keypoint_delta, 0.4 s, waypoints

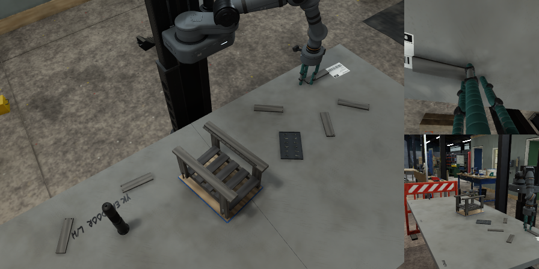R 433 1228 1237, 0 100 0, -2 0 -100, 45. Base. Camera 1242, -7 80 60, 100 8 0

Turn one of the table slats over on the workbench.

R534472489465503475519498496
